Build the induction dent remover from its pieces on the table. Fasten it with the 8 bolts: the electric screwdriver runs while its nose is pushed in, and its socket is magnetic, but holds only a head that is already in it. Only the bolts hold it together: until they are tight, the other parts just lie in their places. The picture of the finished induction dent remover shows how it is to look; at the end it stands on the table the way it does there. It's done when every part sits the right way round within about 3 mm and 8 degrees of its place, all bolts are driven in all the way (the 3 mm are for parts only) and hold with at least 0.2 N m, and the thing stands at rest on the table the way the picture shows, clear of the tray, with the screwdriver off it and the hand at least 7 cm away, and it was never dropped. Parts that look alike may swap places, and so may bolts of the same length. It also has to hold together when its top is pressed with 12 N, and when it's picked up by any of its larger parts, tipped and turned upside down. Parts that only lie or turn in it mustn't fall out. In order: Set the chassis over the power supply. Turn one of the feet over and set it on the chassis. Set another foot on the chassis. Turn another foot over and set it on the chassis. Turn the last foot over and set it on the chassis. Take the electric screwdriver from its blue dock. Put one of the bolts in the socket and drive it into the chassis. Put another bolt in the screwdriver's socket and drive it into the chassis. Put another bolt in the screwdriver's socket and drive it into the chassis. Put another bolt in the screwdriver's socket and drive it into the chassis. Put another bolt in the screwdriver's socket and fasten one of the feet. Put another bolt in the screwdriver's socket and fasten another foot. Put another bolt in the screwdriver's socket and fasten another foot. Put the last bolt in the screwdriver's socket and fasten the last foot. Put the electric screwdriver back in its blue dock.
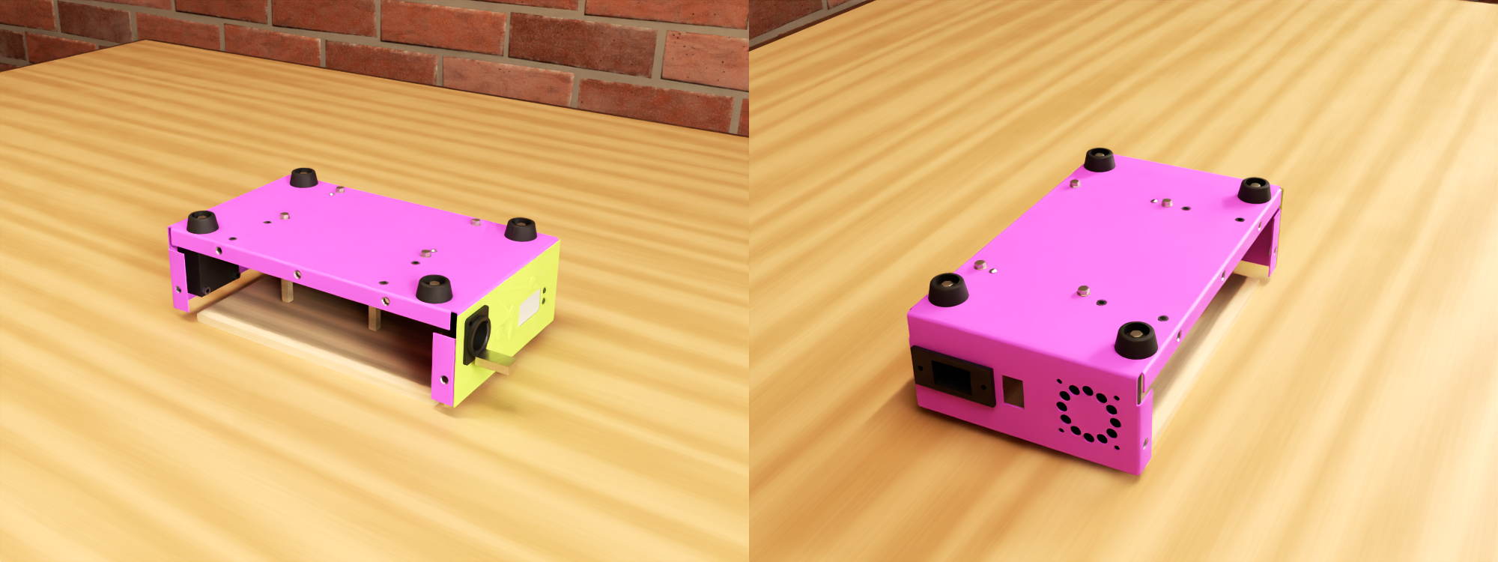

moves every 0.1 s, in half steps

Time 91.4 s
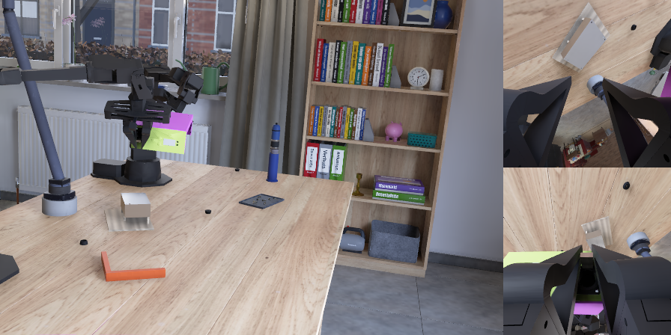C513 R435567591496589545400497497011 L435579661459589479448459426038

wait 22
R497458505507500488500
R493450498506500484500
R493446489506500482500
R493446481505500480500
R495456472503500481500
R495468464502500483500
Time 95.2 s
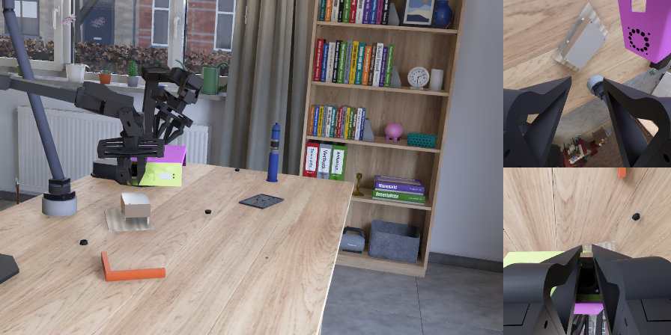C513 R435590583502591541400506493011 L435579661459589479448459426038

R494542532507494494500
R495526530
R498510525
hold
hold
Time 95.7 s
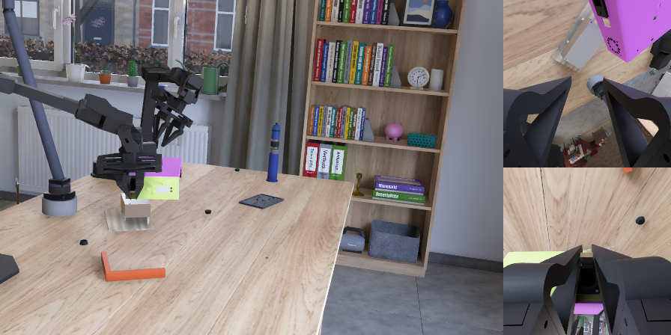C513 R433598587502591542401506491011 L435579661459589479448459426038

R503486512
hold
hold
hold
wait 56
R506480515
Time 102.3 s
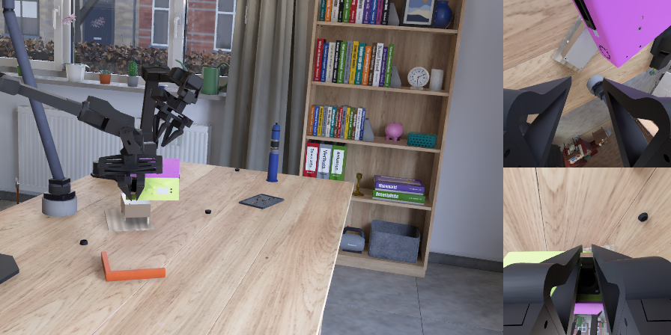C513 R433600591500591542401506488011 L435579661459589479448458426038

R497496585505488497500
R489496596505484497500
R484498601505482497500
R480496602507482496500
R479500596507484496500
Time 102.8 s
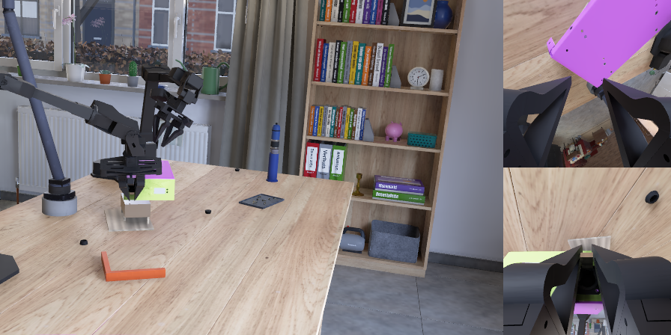C513 R428605607493591541403503476011 L435579661459589479448458426038

R473506583505486497500
R472514569505488497500
R475520558
R480528544507494496500
R481538530
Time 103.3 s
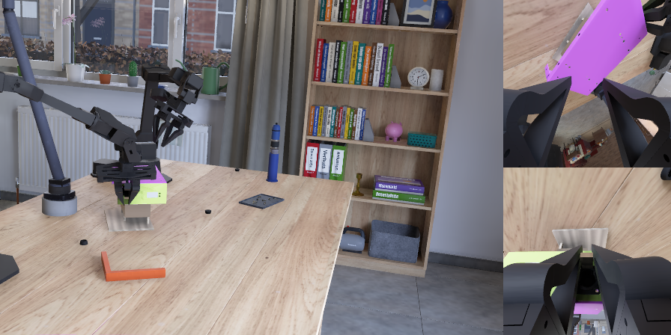C513 R422612618490591540405503469011 L435579661459589479448458426038

R482540519
R485538514
R486534512
R486530512
R488526511
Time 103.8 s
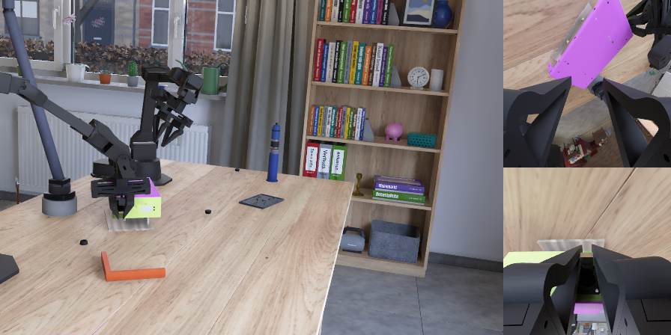C513 R419622618490591540405504468011 L435579661459589479448458426038

R488520511
R490514511
R493506512
R495500512
R497494513
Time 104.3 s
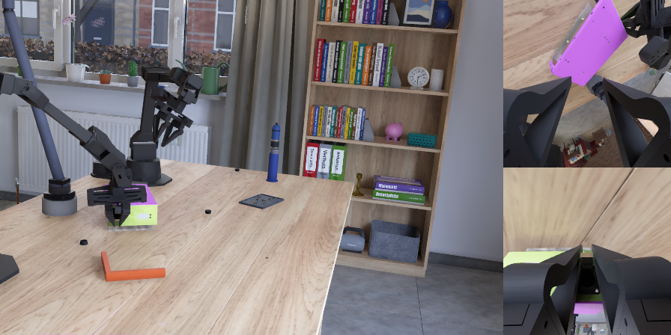C513 R416627618490591541405504468011 L435579661459589479448458426038

R499492513
hold
hold
hold
hold
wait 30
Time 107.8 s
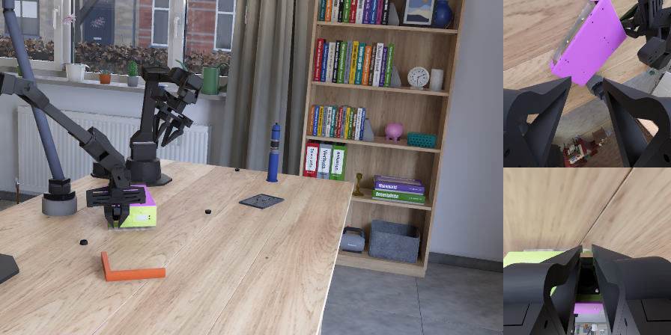C513 R416628618490591540405503468011 L435579661459589479448458426038

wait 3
R503488512
hold
R500490510
R499492511
R500492510
R501494512
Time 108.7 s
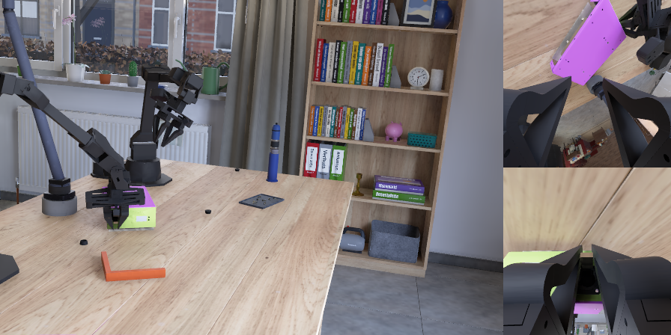C513 R416629618490591541405504468011 L435579661459589479448458426038

R503494512
R503494512
R503494512
R503494512
R503494512
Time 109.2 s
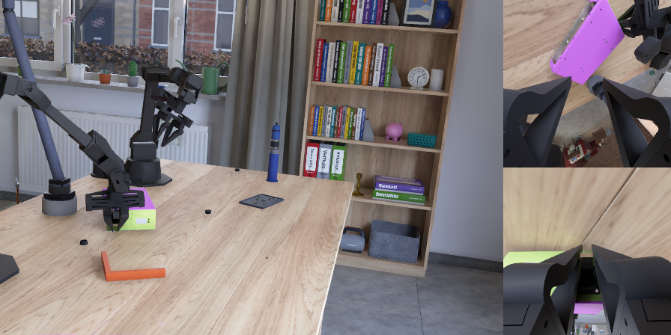C513 R416630618490591541405504468011 L435579661459589479448458426038

R503492512
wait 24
R500492510
R500496508502498500500
R500498506502498500526
hold
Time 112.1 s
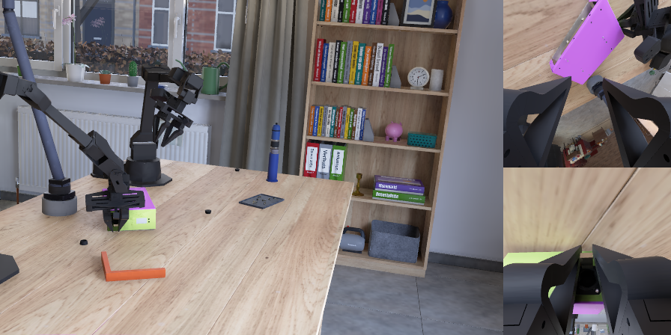C513 R416631618490591541405504468017 L435579661459589479448458426038

R500496508
hold
hold
hold
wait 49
L497486497495500497491
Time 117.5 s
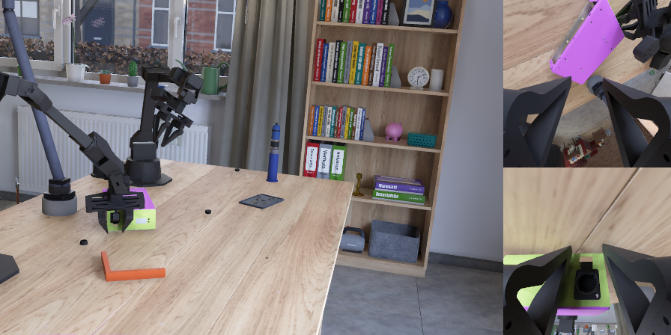C513 R415632618490591541405503468037 L435579661459589479448458426038

L492496494497500497500
L486512487502498491482
L477532483509496487500
L469554477516496480492
L462578470519496470500
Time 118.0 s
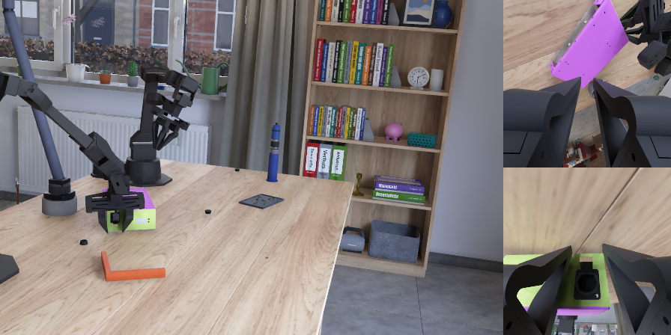C513 R415632618490591541405503468037 L434584659464592482447465423012

L459594467519496462500
L454604464518498456500
L452602467516502455500
L458592471510504458500
L466578478505506464500
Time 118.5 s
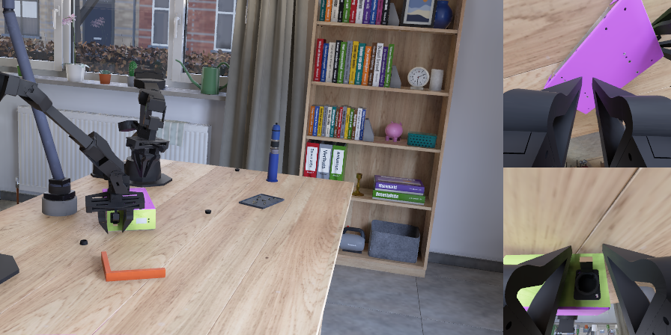C513 R415632618490591541405503468037 L425604653490599496443491419012

L477558483501504473500
L489538488500504482500
L496522493
L501510496
L501502496497500497500
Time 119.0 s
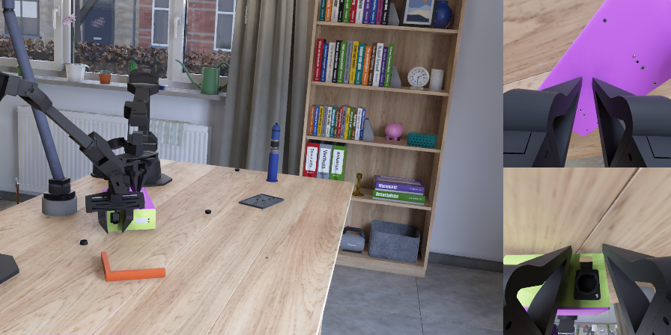C513 R415632618490591541405503468037 L422614651502600498440500420012

L499496496
hold
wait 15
L497492497
L497496497
L498500499
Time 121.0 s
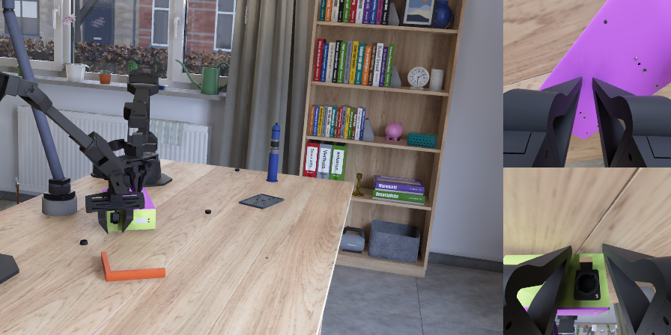C513 R415632618489591541405503468037 L423615651503600497440500420012

L496504499
L496506501
L496506501
L498506500
L498504499500500500500
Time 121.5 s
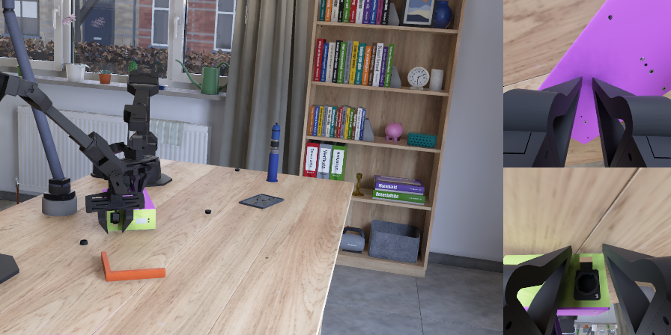C513 R415632618489591541405503468037 L422617651503600497440500420012

L498504500
L498506500
L496506501502500500500
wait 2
L496504501
L498500499500500500500
L497488495498500500500
L497466488492500500500
L499448486489500499500
L499434486
L499428486
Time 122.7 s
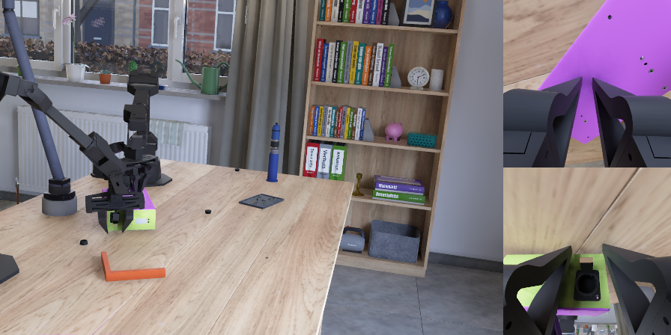C513 R415632618489591541405503468037 L422616651503600498440500420012

L499428486
L499438488
hold
hold
hold
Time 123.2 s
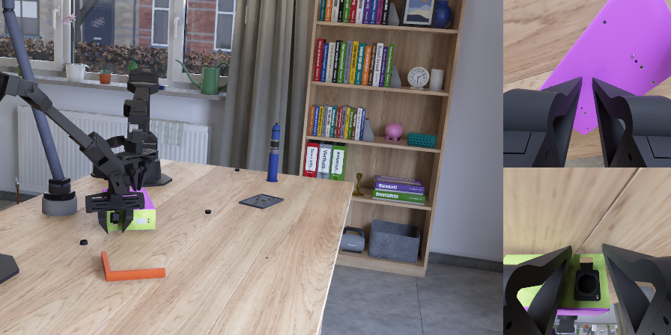C513 R415632618489591541405503468037 L422612651503600498440500420012

hold
hold
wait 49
R508480506503500497500
R514468505505502495500
R517456502
